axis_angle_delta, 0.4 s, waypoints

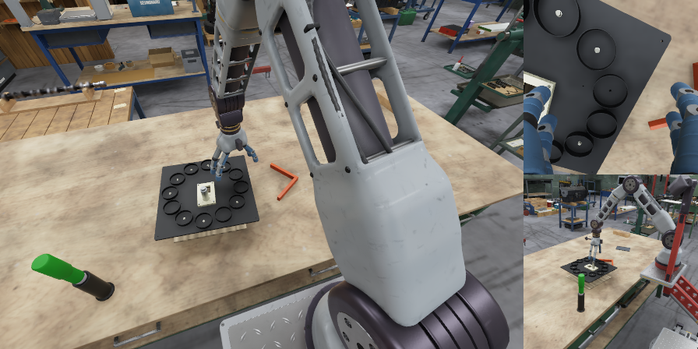R 792 88 140, 0 1 -100, 31 -95 0, 126, tips 18 -74 147, 18 74 147, -18 74 147, -18 -74 147. Base. Head -18 48. Camera 254 166 684, 64 -21 -74, -31 -95 0

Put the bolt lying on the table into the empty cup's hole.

position: -0.2 -2.8 0.3; rotation: 0.42 -0.90 0.02 0.7; gripper: 11.7; thumb: 0.0 0.6 0.0; index: 0.0 -1.0 -0.1; middle: 0.0 -1.0 -0.1; ring: 0.0 1.0 -0.1
base: 0.0 0.0 0.0
head: 0.1 0.0
